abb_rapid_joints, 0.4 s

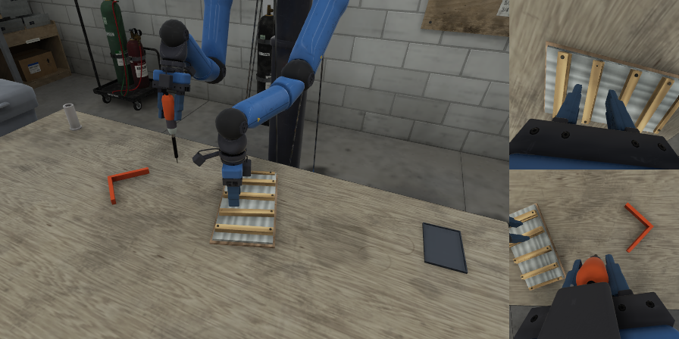R joints -11 17 115 -1 -110 -1, 558 -131 240, 36 4 -93, 18 -98 2, 39. L joints -10 36 56 0 -92 123, 636 118 80, 0 0 -100, -92 -40 0, 42. Torso joints 694. Base. Camera 1246 461 665, -74 -34 -58, -42 91 1
T_ROB_R: MoveAbsJ [-10.6,17.0,115.3,-1.2,-110.3,-0.7], vmax, fine, tool0;
T_ROB_R: g_MoveTo 38.6;
T_ROB_L: MoveAbsJ [-9.9,36.2,56.3,0.0,-92.3,123.4], vmax, fine, tool0;
T_ROB_L: g_MoveTo 41.6;
Set_torso [694.0];
Set_base [0.0,0.0,0.0];

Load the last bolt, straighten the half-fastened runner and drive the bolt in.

T_ROB_R: MoveAbsJ [-10.6,17.3,115.9,-1.3,-111.1,-0.7], vmax, fine, tool0;
T_ROB_R: g_MoveTo 1.2;
T_ROB_L: MoveAbsJ [-9.9,36.3,57.0,0.0,-93.1,123.4], vmax, fine, tool0;
Set_torso [687.0];
Set_base [0.0,-0.1,0.0];
